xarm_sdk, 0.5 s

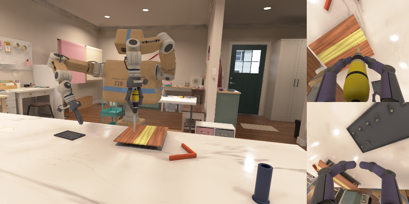R 424 -145 68, 2 47 -88, -72 -61 -34, 6, tips 0 -12 130, 0 11 130. L 463 189 210, -1 5 -100, 91 -42 -3, 25, tips 0 21 145, 0 -20 146. Base. Camera 1327 491 378, -96 -23 -16, -24 97 4
right.set_servo_cartesian([424.2, -144.8, 67.9, -159.1, 18.8, -42.5])
right.set_gripper_position(41)
right.move_thumb(0.0, -11.9, 130.0)
right.move_index(0.0, 10.7, 130.1)
left.set_servo_cartesian([463.5, 188.8, 209.6, -178.5, -2.3, 65.0])
left.set_gripper_position(167)
left.move_thumb(0.0, 21.3, 145.4)
left.move_index(0.0, -20.0, 146.2)
base.move(0.0, 0.0, 0.0)

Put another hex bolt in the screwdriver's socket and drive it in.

right.set_servo_cartesian([428.6, -166.4, 34.0, -175.1, -4.4, -1.7])
right.set_gripper_position(42)
right.move_thumb(0.0, -11.8, 129.5)
right.move_index(0.0, 10.9, 130.3)
left.set_servo_cartesian([462.5, 189.0, 210.3, -178.5, -2.2, 65.1])
left.set_gripper_position(65)
left.move_thumb(0.0, -2.5, 134.5)
left.move_index(0.0, 12.2, 131.0)
